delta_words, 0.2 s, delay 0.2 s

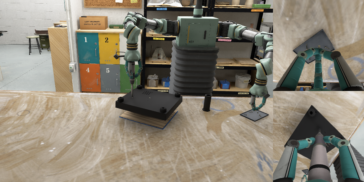R -17 402 1222, 2 100 -1, 30 0 96, 23, tips 0 -18 145, 20 11 146, -15 7 146. L 700 582 1188, 0 100 0, -88 0 -47, 0, tips 0 4 146, 4 -1 146, -5 -4 146. Base. Camera 641, 0 38 93, 100 -1 0

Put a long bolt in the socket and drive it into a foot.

R right 1 up 34 away 1 tipaway 0 close 1t500529482i459477468m536481469 L up 1 away 1 tipaway 0 open 51t500469476i464520462m538522461 B500500500
